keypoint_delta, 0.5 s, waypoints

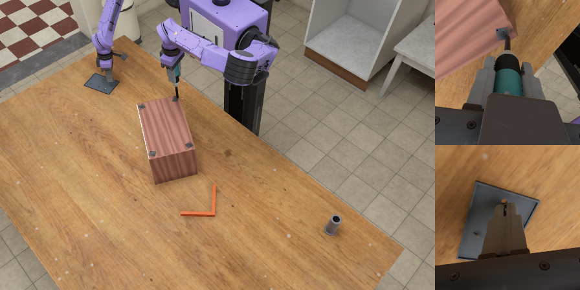R -521 1309 1343, -4 99 -15, 12 -14 -98, 2. L -169 1054 1097, -1 100 0, 43 1 90, 31. Base. Camera 2122, 0 81 59, 100 0 0

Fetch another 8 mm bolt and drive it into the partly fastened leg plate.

R534441442569475426553469438 L499505500488500472514501528 B500500500
